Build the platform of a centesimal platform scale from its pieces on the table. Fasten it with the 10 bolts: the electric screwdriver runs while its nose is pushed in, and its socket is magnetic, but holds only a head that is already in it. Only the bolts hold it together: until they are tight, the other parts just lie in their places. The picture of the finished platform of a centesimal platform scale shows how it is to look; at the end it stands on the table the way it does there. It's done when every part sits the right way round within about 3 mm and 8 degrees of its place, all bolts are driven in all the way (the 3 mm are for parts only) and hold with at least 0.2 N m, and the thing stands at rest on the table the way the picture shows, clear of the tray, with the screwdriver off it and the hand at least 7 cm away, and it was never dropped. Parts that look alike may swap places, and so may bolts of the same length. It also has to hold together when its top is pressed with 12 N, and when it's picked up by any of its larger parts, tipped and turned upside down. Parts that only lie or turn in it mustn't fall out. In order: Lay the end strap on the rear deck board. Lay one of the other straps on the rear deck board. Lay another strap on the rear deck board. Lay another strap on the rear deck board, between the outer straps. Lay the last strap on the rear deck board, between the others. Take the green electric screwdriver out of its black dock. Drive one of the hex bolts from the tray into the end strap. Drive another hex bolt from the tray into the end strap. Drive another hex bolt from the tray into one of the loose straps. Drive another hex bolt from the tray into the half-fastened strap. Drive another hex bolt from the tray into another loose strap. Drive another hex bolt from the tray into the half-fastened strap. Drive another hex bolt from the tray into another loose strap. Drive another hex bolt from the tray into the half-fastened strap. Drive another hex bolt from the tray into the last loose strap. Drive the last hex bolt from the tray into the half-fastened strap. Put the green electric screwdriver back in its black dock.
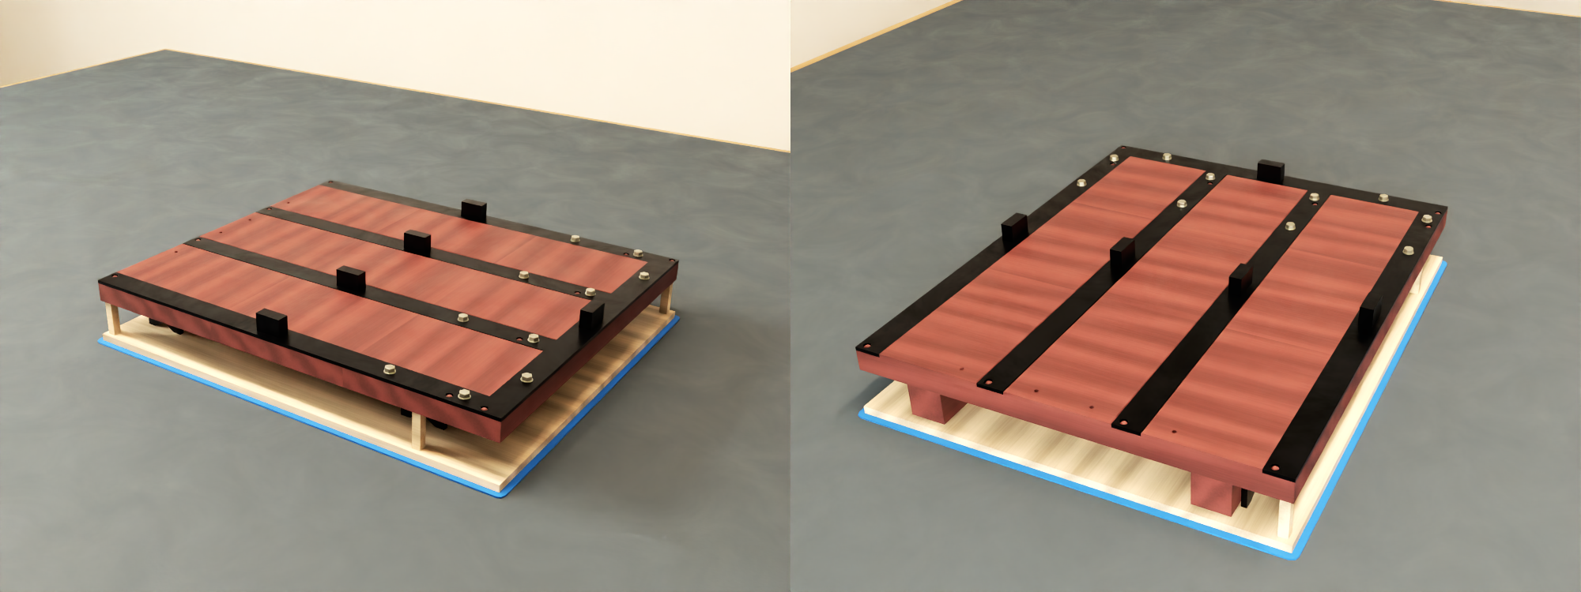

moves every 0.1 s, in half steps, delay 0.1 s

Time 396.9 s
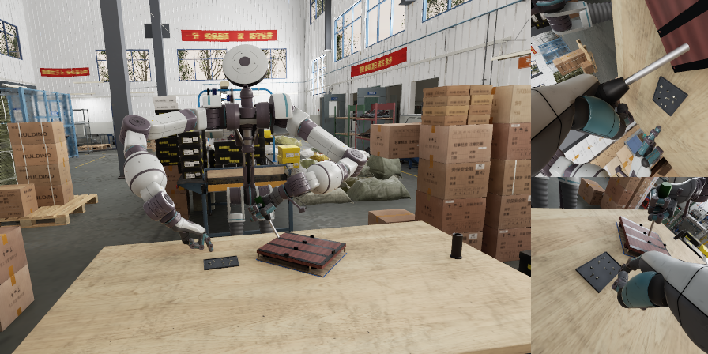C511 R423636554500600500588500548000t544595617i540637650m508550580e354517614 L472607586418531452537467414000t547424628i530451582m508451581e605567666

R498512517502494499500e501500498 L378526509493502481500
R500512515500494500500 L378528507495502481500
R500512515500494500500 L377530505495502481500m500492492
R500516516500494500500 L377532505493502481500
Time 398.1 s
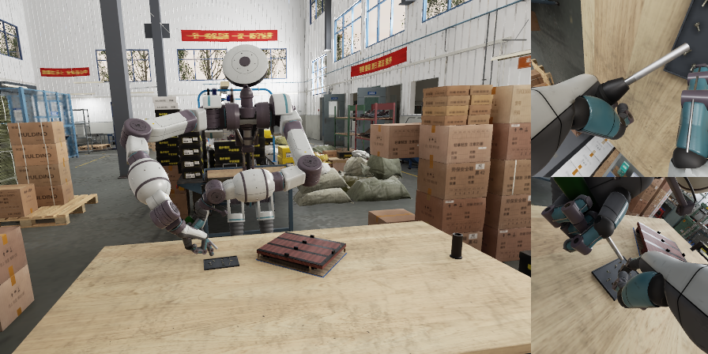C511 R423646564500600500580500560000t544595617i540637650m508550580e355521614 L399632590430551449515441420000t547424628i530451582m508451581e543569630

R503508510500498500500 L477554506495500487500
R501502504500498500500 L499540502
L503526503
L502512501501500498500e496498499
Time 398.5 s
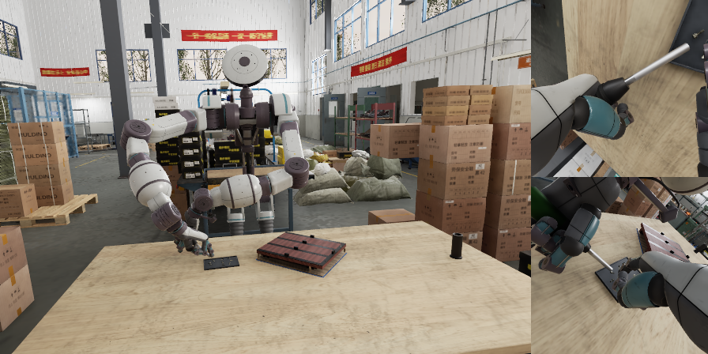C511 R423648566500600500579500561000t544595617i540637650m508550580e355522614 L392644591434554448509437423000t547424628i530451582m508451581e532571630

hold
hold
hold
hold
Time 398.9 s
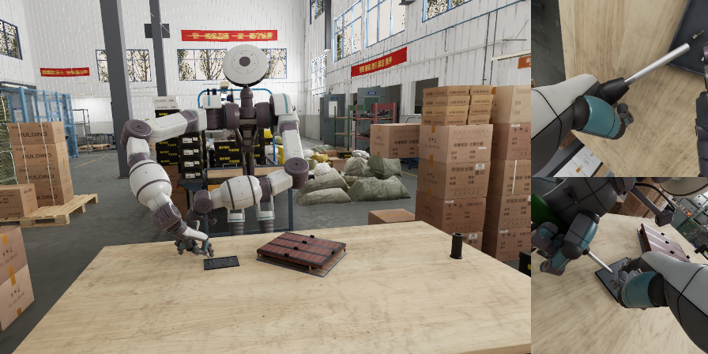C511 R423648565500600501579500562000t544595617i540637650m508550580e355522614 L392645591434554448509437423000t547424628i530451582m508451581e531571630

hold
hold
L500500500
hold
hold
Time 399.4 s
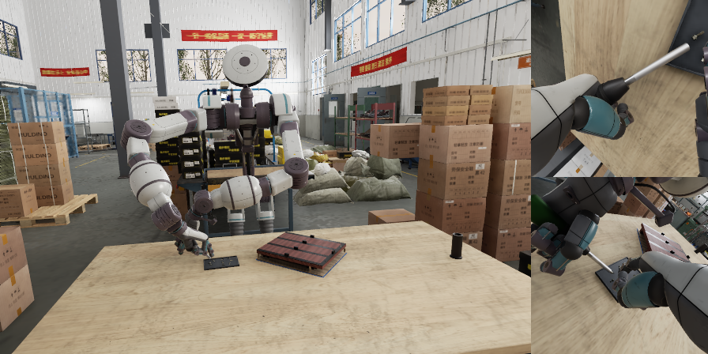C511 R423648566500600501579500562000t544595617i540637650m508550580e355522614 L392645591435555448509437423000t547424628i530451582m508451581e531571630

hold
hold
hold
Lm500492493
hold
hold
hold
hold
hold
hold
hold
hold
hold
hold
Lm500492492
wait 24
R505502503
R510504508 L504500499
R515510511 L508502498
R516514512 L510502499
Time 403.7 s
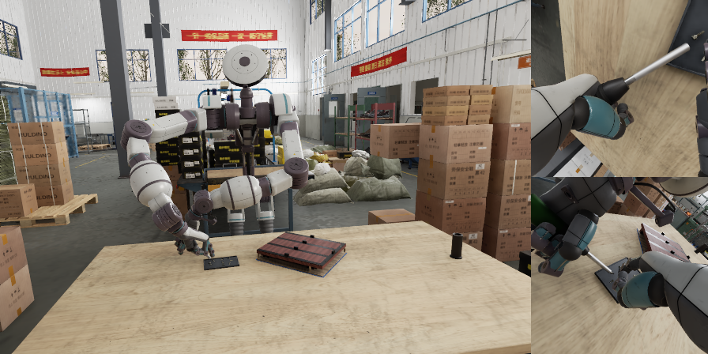C511 R424648566500600501579500562000t544595617i540637650m508550580e355522614 L392645591435555448509437423000t547424628i530451582m508451581e531571630

R516520512 L509502502
R511522510 L507502502
R508524506 L504504501
R503520503 L502504501
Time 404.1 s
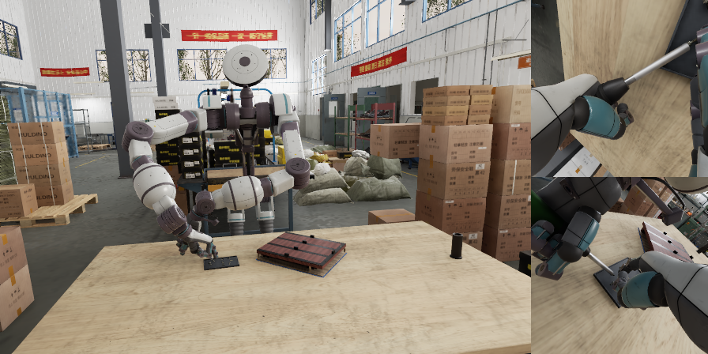C511 R427651568500600501579500562000t544595617i540637650m508550580e357525614 L394646590435555448509437423000t547424628i530451582m508451581e533572630

R502516501 L502504499
R500512500 L502504499
L502504499
R500504500i500499500 L504502501
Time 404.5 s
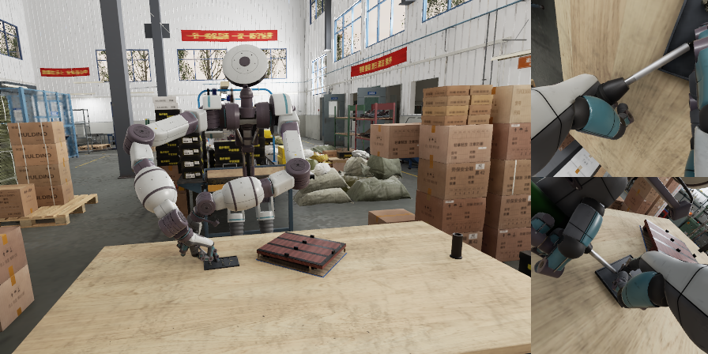C511 R428656569500600501579499562000t544595617i540637649m508550580e358527613 L394647590435555448509437423000t547424628i530451582m508451581e533572630

L504500499
L505500497
L503498497
L504496499
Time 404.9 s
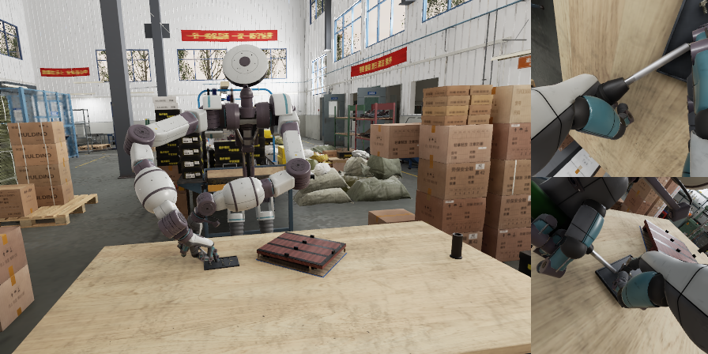C511 R428656569501600501579499562000t544595617i540637649m508550580e358528613 L395648590434555448509437423000t547424628i530451582m508451581e533572631

Ri501498501 L504496499
hold
R500498500 L502498499
R502492499 L500496500
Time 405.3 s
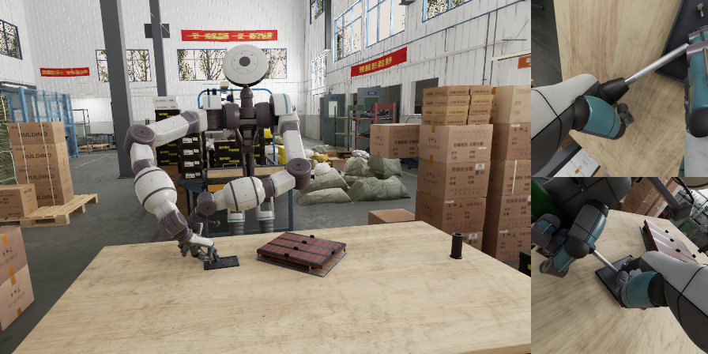C511 R428656569501600501579499562000t544595617i540637649m508550580e358528613 L396648590435555448509437423000t547424628i530451582m508451581e534572630

R501486496 L500492500
R496476491 L499488502
R489472490i499501500 L497486503m500492491
R482472488 L495484503
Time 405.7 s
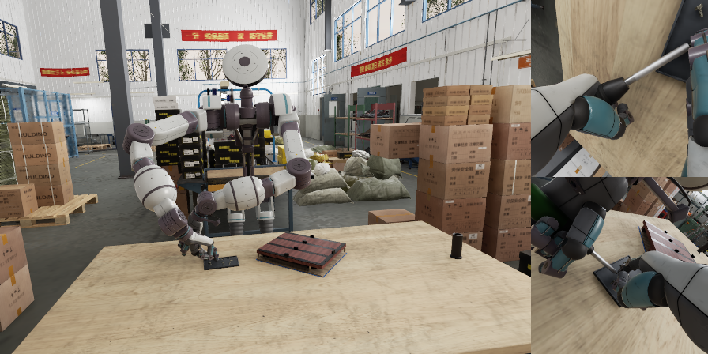C511 R427653568500600501579499562000t544595617i541635650m508550580e357525613 L396646590435555448509437423000t547424628i530451582m508451581e534572630

R480478489 L495486503
R481484490 L495490503
R488492493 L497494503m500492492
R495496495
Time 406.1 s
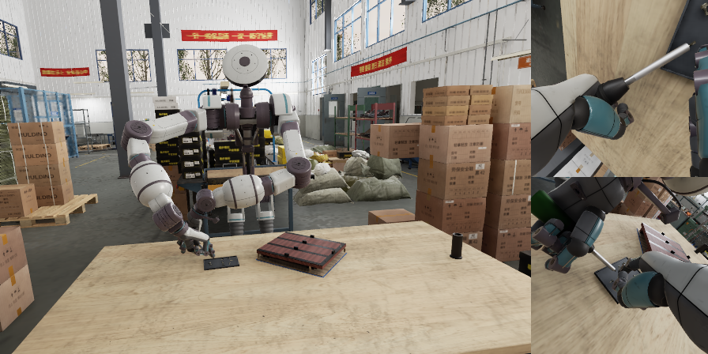C511 R424648566500600500579500562000t544595617i540636650m508550580e355523614 L395644591435555448509437423000t547424628i530451582m508451581e534571630

L500498500
hold
hold
hold
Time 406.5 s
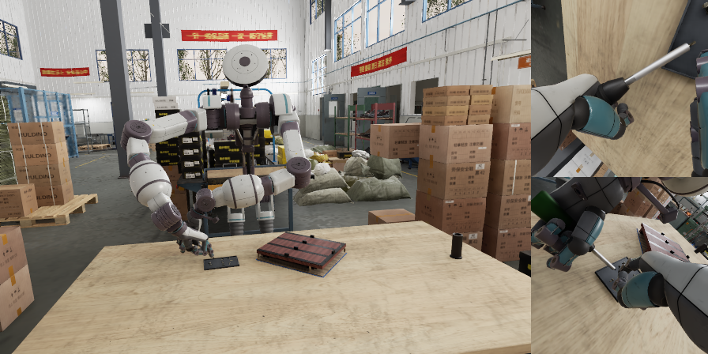C511 R423648565500600501579500562000t544595617i540636650m508550580e355523614 L394643591435555448509437423000t547424628i530451582m508451581e534571629

hold
hold
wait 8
Lm500491493
hold
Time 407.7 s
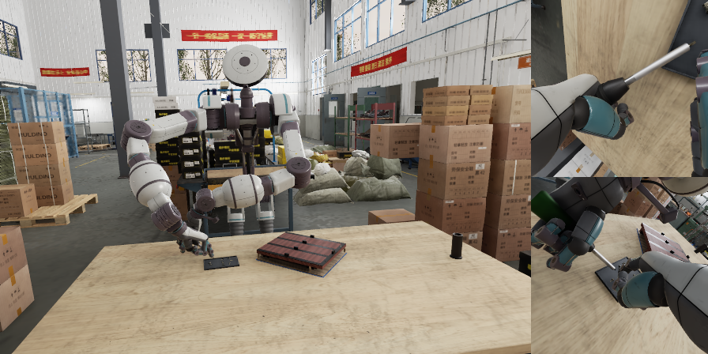C511 R423648565500600501579500562000t544595617i540636650m508550580e355523614 L394644591435555448509437423000t547424628i530451582m508451581e534571629

hold
hold
Lm500492492
hold
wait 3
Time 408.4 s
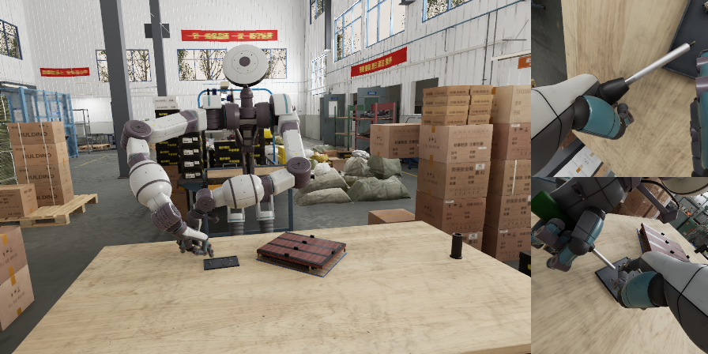C511 R423648565500600501579500562000t544595617i540636650m508550580e355523614 L394644591435555448509437423000t547424628i530451582m507450581e534571629

R500498500 L500492500
R501494496 L501478496502498501500
R505486488 L513462488505496505500
R512474476e517484487 L538454478508492508500
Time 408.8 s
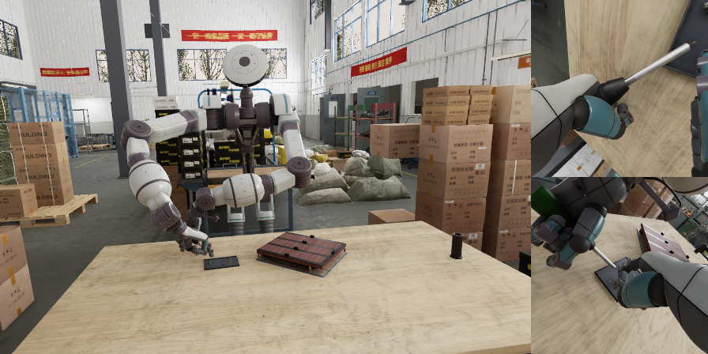C511 R423647565500600501579500562000t544595617i540636650m508550580e355522614 L394641590434554447510438423000t547424628i530451582m507450581e534570629

R518466466 L566454466511490512500
R522462457 L587454461512490513500e590488512
R520468460 L601458461510492514500
R518472458 L609460459510492514500
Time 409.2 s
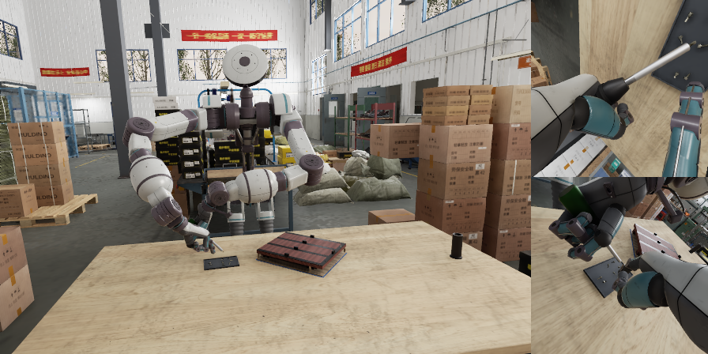C511 R427640557500600501579499562000t544595617i540636650m508550580e359519612 L409631583434552446521445420000t547424628i530451582m507450581e548568630

R518476460 L613464456510492514500
R516484467 L613468456508492514500
R515490471 L613472456508492514500
R512494474 L614476456507492513500
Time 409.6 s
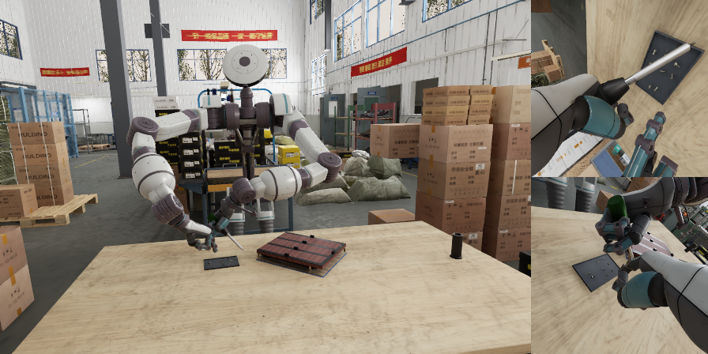C511 R430636550500600501579499562000t544595617i540636650m508550580e365519608 L430624575432549445531451418000t547424628i530451582m507450581e569567637

R512494476 L616478455505492513500
R511496480 L615476458505492513500
R508498483 L614476460505492513500
R505500486 L614476460505494513500
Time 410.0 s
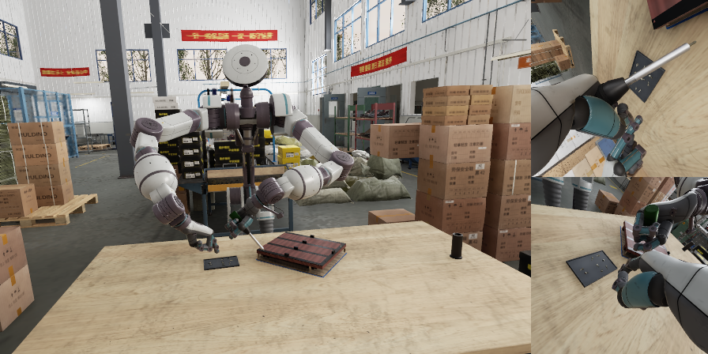C511 R433634545500600501579499562000t544595617i540636650m508550580e370520606 L457618565430544443541460418000t547424628i530451582m507450581e585567646

R502502491 L614478460505494513500m501492491
R501502496 L612478460505492513500
L612482462505492513500
L617482463504492514500
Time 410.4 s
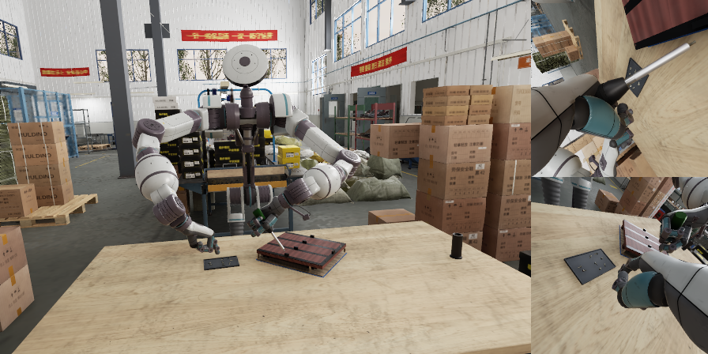C511 R433635543500600501579500562000t544595617i540636650m508550580e372521605 L481614556429539441549467419000t547424628i530450582m508451581e595567655

L619484465504492514500m500492492
L617488463504492514500
L612490462504492515500
L607492466502492516500
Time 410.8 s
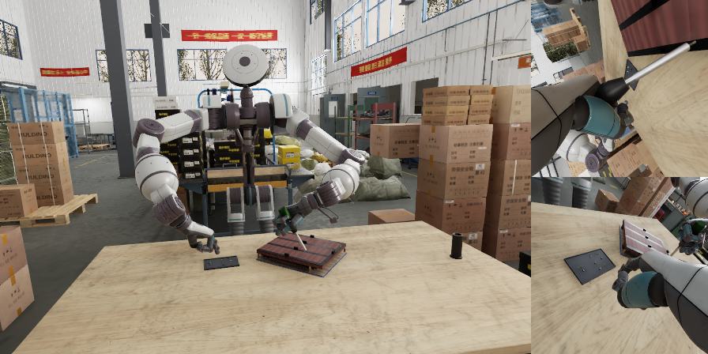C511 R433635543500600500579500562000t544595617i540636650m508550580e372521605 L506610549429533438557475421000t547424628i530450582m508451581e601566661

L595496469502490514500
L578500475502490514500
R500498500 L554510486501492512500
L528518495502496508500
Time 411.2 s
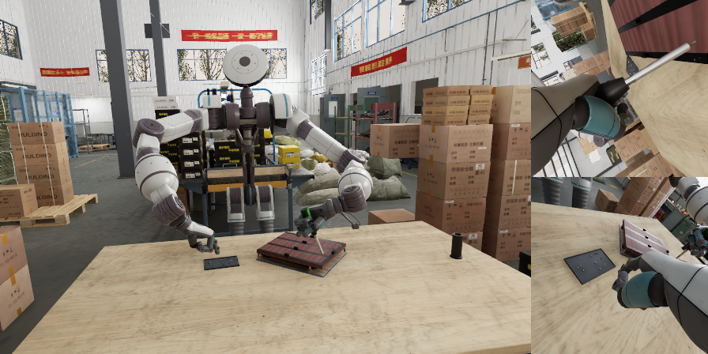C511 R433635543500600500579500562000t544595617i540636650m508550580e372521605 L525610542429525434564483425000t547424628i530450582m508451581e603567664

L508516498
L499506498
hold
hold
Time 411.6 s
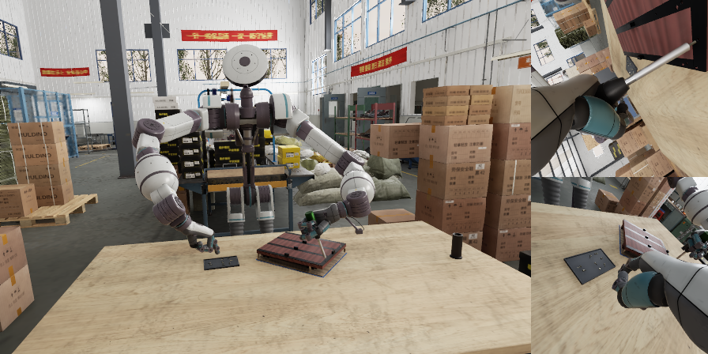C511 R433635543500600501579500562000t544595617i540636650m508550580e372521605 L528612542429524434565485425000t547424628i530450582m508451581e602569665

hold
Lm499492493
hold
hold
hold
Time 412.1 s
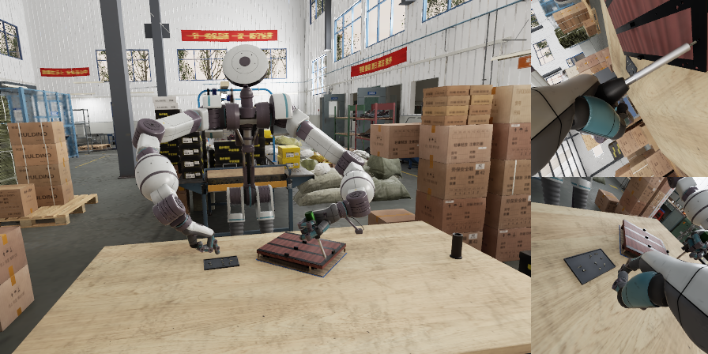C511 R433635543500600501579500562000t544595617i540636650m508550580e372521605 L527612542429524433565485426000t547424628i530450582m507451581e602569665

hold
hold
Lm500492492
Li501491491
Lm501492492
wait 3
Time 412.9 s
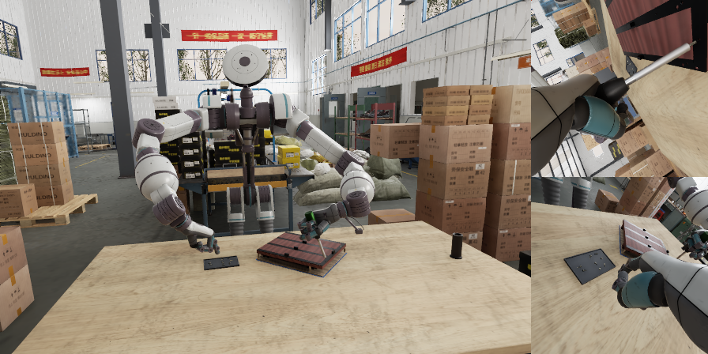C511 R433635543500600501579500562000t544595617i540636650m508550580e372521605 L527612542429524433565485426000t547424628i529450582m508450581e602569665

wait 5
Lm500492492
Li501491490
hold
hold
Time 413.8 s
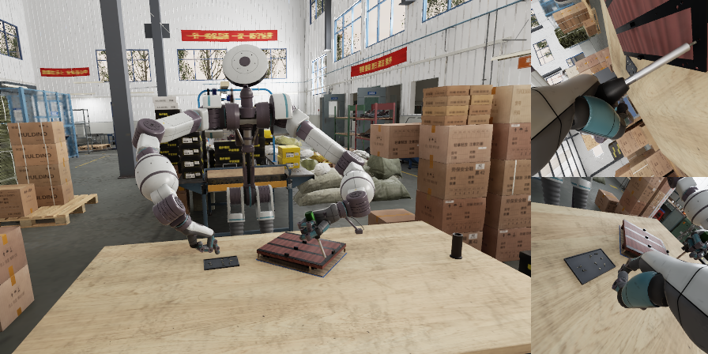C511 R433635543500600501579500562000t544595617i540636650m508550580e372521605 L527612542429524433565485426000t547424628i529450582m508450581e602569665

hold
hold
hold
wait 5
Li502492490
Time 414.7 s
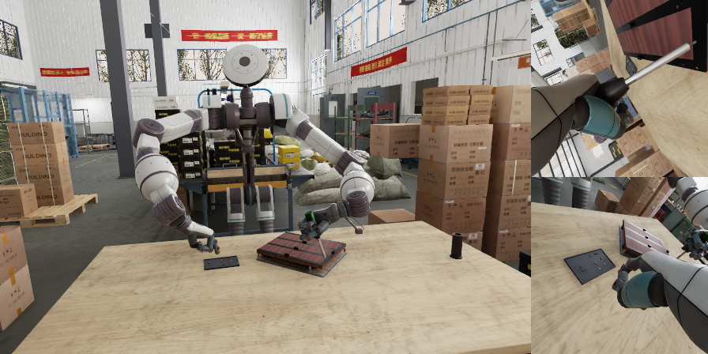C511 R433635543500600501579500562000t544595617i540636650m508550580e372521605 L527612542429524433565485425000t547424628i529450582m508450581e602569665

hold
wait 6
Li501491490
Lm499492492
hold
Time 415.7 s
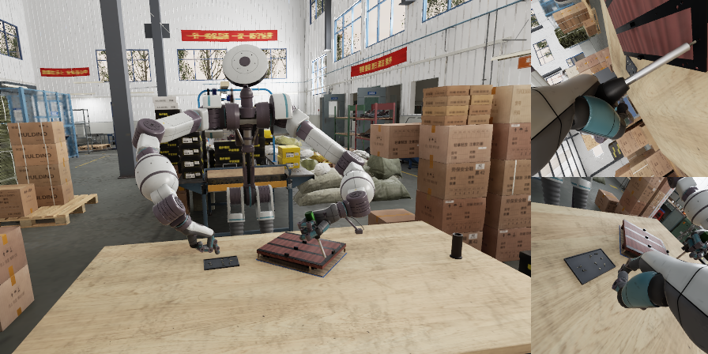C511 R433635543500600501579500562000t544595617i540636650m508550580e372521605 L527612542429524433565485426000t547424628i530450582m508450581e602569665

hold
L500500500m500492492
L500504500
L501506502
L501508502
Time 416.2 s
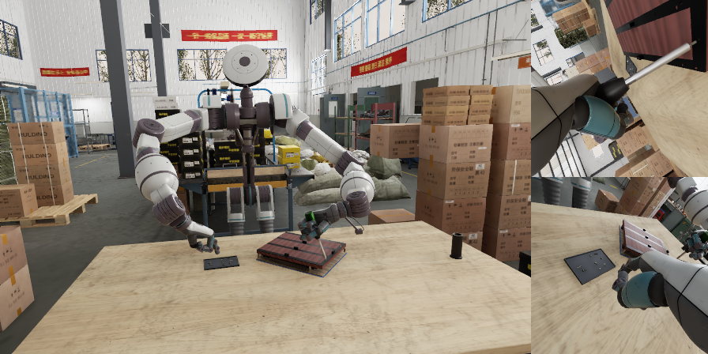C511 R433635543500600501579500562000t544595617i540636650m508550580e372521605 L527612542429524433565485426000t547424628i530450582m507450581e601569664

L500506500
L498504501
L498502501
L496502501
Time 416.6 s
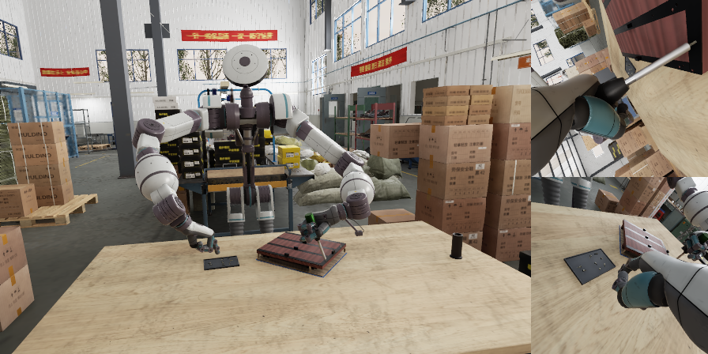C511 R433635543500600501579500562000t544595617i540636650m508550580e372521605 L527614542429524433565485425000t547424628i530450582m507450581e601570664

L496502499
L496502499m501492492
L496500499
L496500501
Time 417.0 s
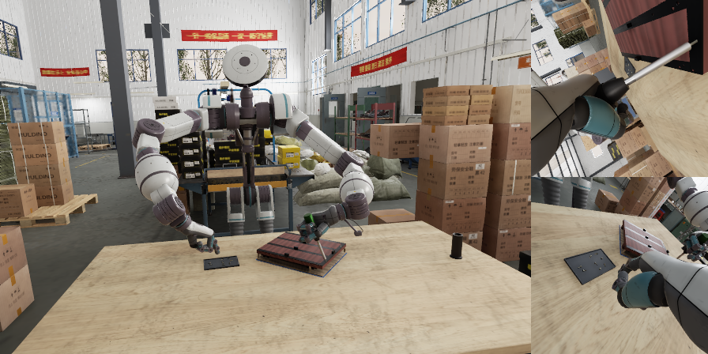C511 R433635543500600501579500562000t544595617i540636650m508550580e372521605 L527615542429524434565485425000t547424628i530450582m507450581e601570664

L504494501500498506500
L517486502500498515500
L528484503499500521500
L531486500500500523500m500492492
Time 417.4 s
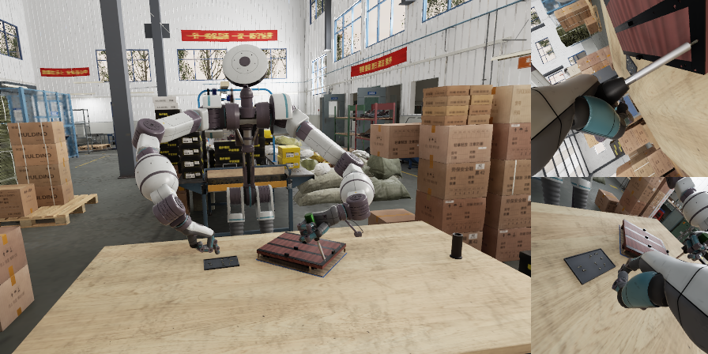C511 R433635543500600501579500562000t544595617i540636650m508550580e372521605 L527614542429522433566487426000t547424628i530450582m508450581e601571665

L531488498500500523500
L531488498502500522500
L531490498502500522500
L531492500500500523500i501491490
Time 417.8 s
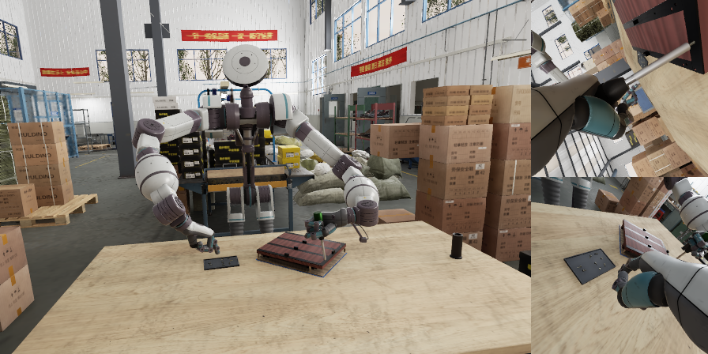C511 R433635543500600501579500562000t544595617i540636650m508550580e372521605 L534610542426509433567499426000t547424628i530450582m508450581e598574665

L523496500500500516500
L510496499
hold
hold
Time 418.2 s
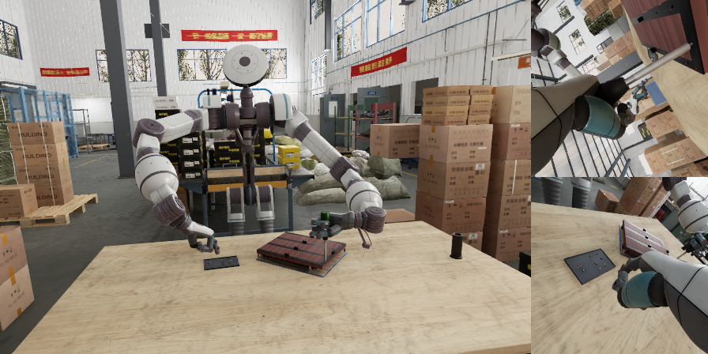C511 R433635543500600501579500562000t544595617i540636650m508550580e372521605 L539609542425499434566507425000t547424628i530450582m508450581e595576664

hold
hold
L500504500
L500510500
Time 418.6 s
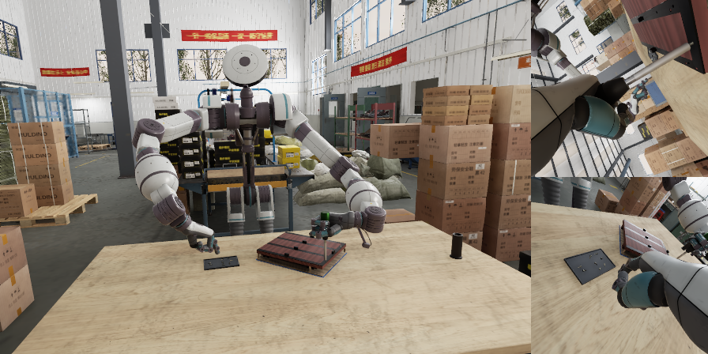C511 R433635543500600501579500562000t544595617i540636650m508550580e372521605 L539609542425500433566507426000t547424628i530450582m508450581e595576664

L500512500
L501514502
hold
L502510499m500492492
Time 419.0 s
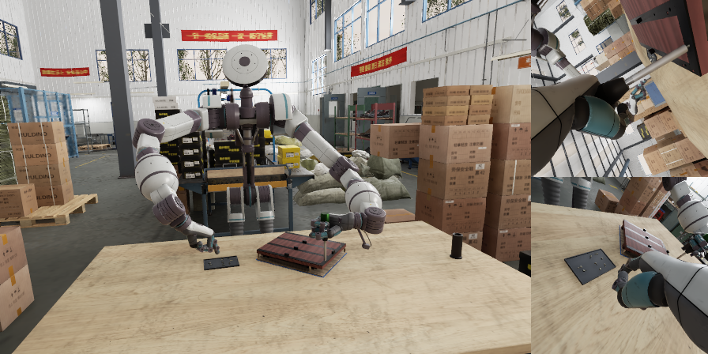C511 R433635543500600501579500562000t544595617i540636650m508550580e372521605 L539610542425501433566507426000t547424628i530450582m508450581e594576663

hold
L502508501
L503510503
hold
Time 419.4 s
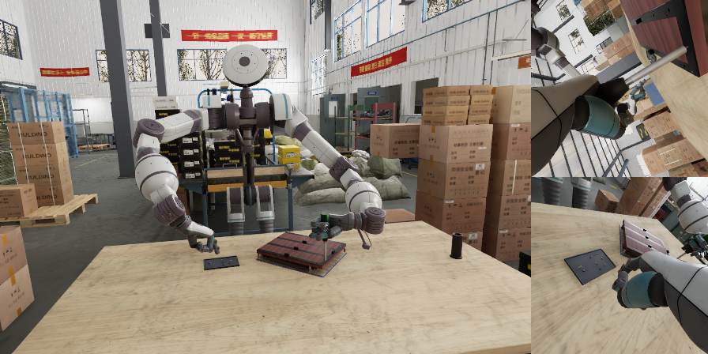C511 R433635543500600501579500562000t544595617i540636650m508550580e372521605 L539611542425501433567507426000t547424628i529450582m508450581e594576663

hold
L502510501
hold
hold
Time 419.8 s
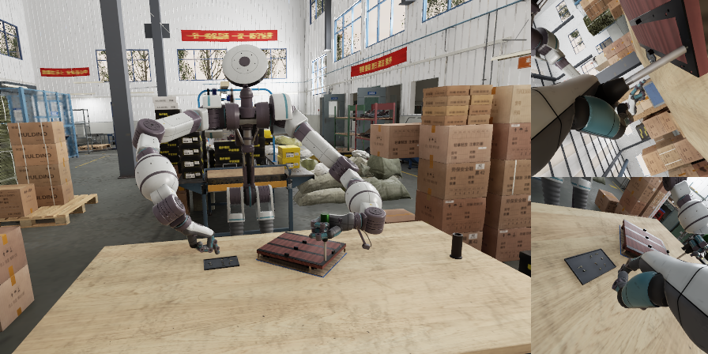C511 R433635543500600501579500562000t544595617i540636650m508550580e372521605 L539611542425502433566507426000t547424628i529450582m507450581e594576663

hold
hold
L503510503
hold
